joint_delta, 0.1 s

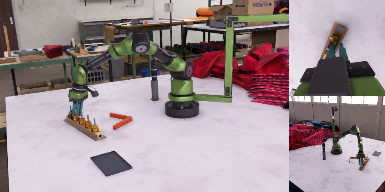R joints 19 55 -59 92 38 59 -23, 258 -440 43, 2 -23 -97, -100 -7 0, 18. Camera 1451 399 540, -89 -36 -29, -37 93 -4

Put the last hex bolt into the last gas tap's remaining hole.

R496489492497485513503505
